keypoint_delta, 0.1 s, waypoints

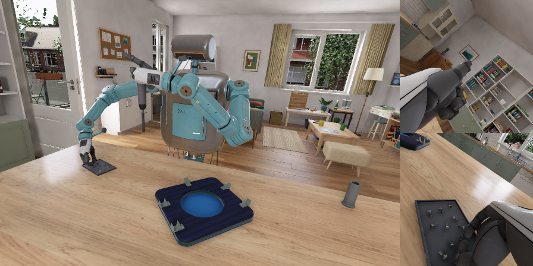R -511 493 891, 27 96 -1, 8 -3 -100, 1, tips 18 34 105, 19 54 106, 7 45 63. L -240 18 749, -67 -9 74, 74 3 67, 0, tips 66 -95 79, 22 -34 71, 5 -30 66. Base. Camera 497, 2 30 95, 100 -7 0

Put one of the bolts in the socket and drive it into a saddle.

R499504500500500496499500504t500500500i500500500m500500500 L501499501497501499498501498t498499500i501497493m501496493 B500499500
